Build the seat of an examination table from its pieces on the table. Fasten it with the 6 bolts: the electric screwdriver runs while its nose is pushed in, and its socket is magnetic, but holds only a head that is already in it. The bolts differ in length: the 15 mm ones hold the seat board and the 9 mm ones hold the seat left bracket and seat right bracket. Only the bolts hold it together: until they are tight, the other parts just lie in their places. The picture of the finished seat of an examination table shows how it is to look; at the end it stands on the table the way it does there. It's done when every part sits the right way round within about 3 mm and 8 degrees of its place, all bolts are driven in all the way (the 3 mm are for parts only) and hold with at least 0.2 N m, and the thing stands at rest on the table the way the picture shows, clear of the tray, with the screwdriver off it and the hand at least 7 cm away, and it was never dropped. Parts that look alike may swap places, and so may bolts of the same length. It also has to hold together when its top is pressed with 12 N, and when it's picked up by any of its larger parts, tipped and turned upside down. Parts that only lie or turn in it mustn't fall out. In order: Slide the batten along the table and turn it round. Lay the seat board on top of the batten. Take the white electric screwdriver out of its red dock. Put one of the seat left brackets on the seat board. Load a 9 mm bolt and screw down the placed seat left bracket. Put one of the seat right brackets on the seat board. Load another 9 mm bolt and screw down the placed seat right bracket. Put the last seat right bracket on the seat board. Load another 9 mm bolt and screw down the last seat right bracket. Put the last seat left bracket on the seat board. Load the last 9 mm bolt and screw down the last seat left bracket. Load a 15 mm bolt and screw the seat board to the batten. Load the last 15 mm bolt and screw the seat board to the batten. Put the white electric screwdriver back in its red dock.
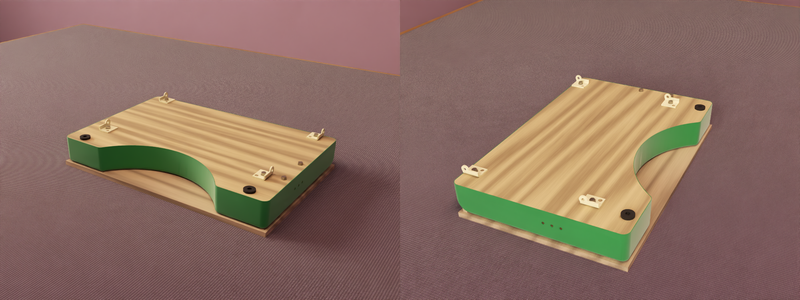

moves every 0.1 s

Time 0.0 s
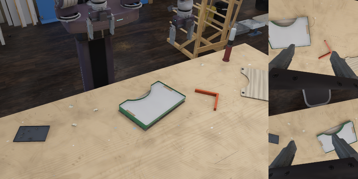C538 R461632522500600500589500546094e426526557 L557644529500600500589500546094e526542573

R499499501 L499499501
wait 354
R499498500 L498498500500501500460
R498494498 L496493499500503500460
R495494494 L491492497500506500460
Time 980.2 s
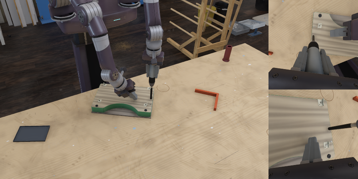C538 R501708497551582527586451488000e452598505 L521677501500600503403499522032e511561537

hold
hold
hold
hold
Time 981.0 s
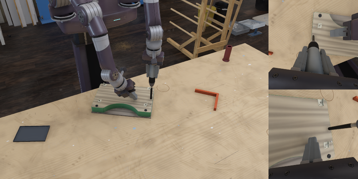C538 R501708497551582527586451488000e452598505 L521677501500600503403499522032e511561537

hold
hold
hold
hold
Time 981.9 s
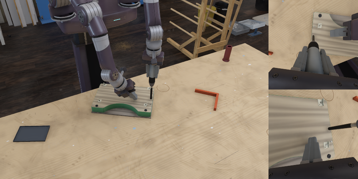C538 R501708497551582527586451488000e452598505 L521677501500600503403499522032e511561537

hold
hold
hold
hold
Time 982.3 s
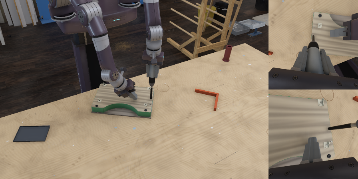C538 R501708497551582527586451488000e452598505 L521677501500600503403499522032e511561537

hold
hold
hold
hold
hold
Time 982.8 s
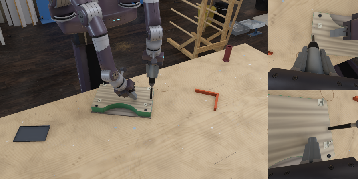C538 R501708497551582527586451488000e452598505 L521677501500600503403499522032e511561537

hold
hold
hold
hold
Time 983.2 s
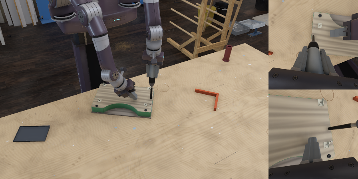C538 R501708497551582527586451488000e452598505 L521677501500600503403499522032e511561537

hold
hold
hold
hold
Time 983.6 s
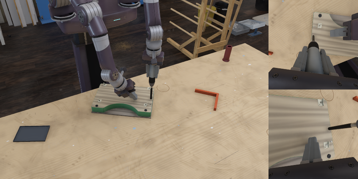C538 R501708497551582527586451488000e452598505 L521677501500600503403499522032e511561537

hold
hold
hold
hold
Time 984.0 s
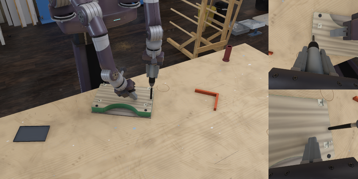C538 R501708497551582527586451488000e452598505 L521677501500600503403499522032e511561537

hold
hold
hold
hold
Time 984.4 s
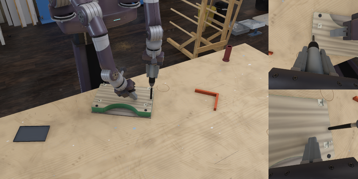C538 R501708497551582527586451488000e452598505 L521677501500600503403499522032e511561537

hold
hold
hold
hold
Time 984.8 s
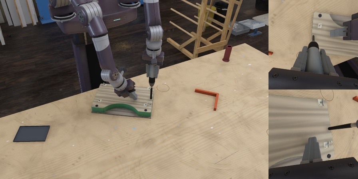C538 R501708497551582527586451488000e452598505 L521677501500600503403499522032e511561537

hold
hold
hold
hold
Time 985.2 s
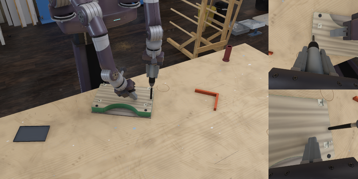C538 R501708497551582527586451488000e452598505 L521677501500600503403499522032e511561537

hold
hold
L500502501
L500505501
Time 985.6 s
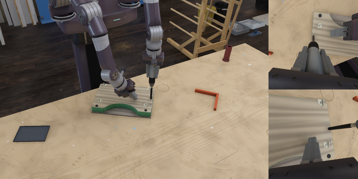C538 R501708497551582527586451488000e452598505 L521677501500600503403499522032e511562537

L500505501
hold
hold
hold
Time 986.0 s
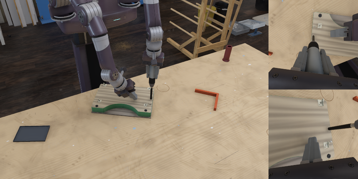C538 R501708497551582527586451488000e453598505 L521678501500600503403499522032e511562537

L499499502
L499495502
hold
L499497501500501500500
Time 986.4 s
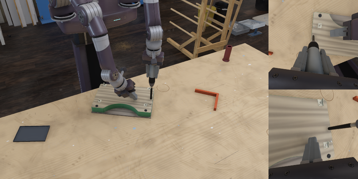C538 R501708497551582527586451488000e453598505 L521677501500600503403499523032e510561537

L500497501500512500500
L500497501500525500500
L500497501500537500500
L500497501500545499500
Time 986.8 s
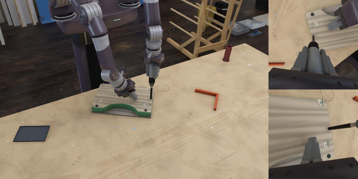C538 R501708497551582527586451488000e452598505 L521677501501600502421499561032e510561537

L500497501500548499500
L500498500500550500500
L500498500500549500500
L500498500500549499500
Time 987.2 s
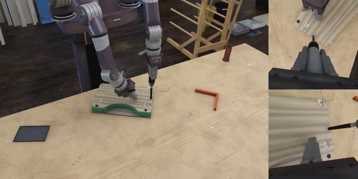C538 R501708497551582527586451488000e452598505 L521677501502600501483500599032e510561537

L499498500500549499500
L499498500500550499500
L500498500500550500500
L500498500500549500500
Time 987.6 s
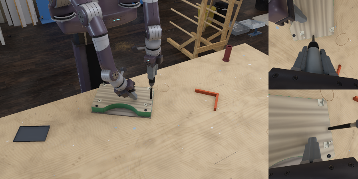C538 R501708497551582527586451488000e452598505 L521677500502600499555500584032e510561538

L500498501500549500500
L499498501499550500500
L499498501499549499500
L499498501500549499500
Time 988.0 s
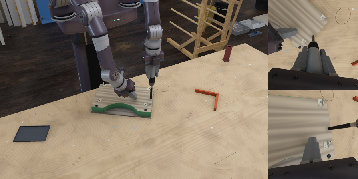C538 R501708497551582527586451488000e452598505 L521677501500600498597500524032e510560538

L499498501500549500500
L499498501500550500500
L499497502500549500500
L499497502499549500500
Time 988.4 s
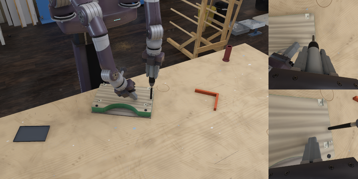C538 R501708497550582527586451488000e452598505 L521677501498600498588500452032e511560538

L499497502500550500500
L498498501500549500500
L498498501500549500500
L499498502500550500500
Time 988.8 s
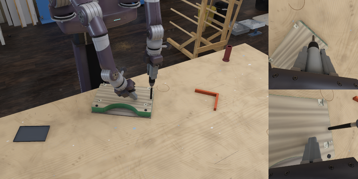C538 R501708497551582527586451488000e452598505 L521677501498600499532500405032e511561538

L499498502500549500500
L500498502500549500500
L500498502500549500500
L500499502500548500500
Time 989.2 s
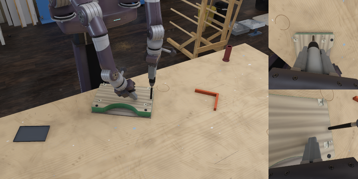C538 R501708497551582527586451488000e452598505 L521677501498600500459499409031e511561538

L499500501500542500500
L500500501501532500500
L499500501500519501500
L500501502
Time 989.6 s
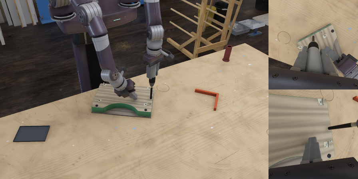C538 R501708497551582527586451488000e453598505 L521676501498600502427500432032e511561538

L499500502
hold
hold
hold
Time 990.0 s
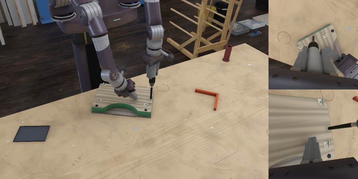C538 R501708497551582527586451488000e453598505 L521676501498600502427500432032e511561538

hold
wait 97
L499499501500495500500
L499499501500484500500
L499499501501471501500
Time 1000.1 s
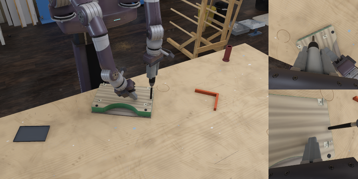C538 R501708497551582527586451488000e453598505 L521676501498600501435500424032e511561538

L499499501500459501500
L499499501500452501500
L499499500500450501500
L498498499500451501500
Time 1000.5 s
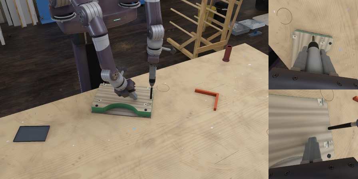C538 R501708497551582527586451488000e452598505 L521676501497600500496500400032e511561538

L498498499500451500500
L499498499499450501500
L500498499499450501500
L499498499499450501500
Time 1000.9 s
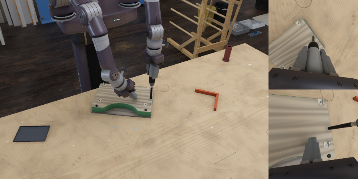C538 R501708497551582527586451488000e452598505 L521676501498600500565501424032e511561538

L499498499498450500500
L499498499498450500500
L500498499498450500500
L500498499498450500500
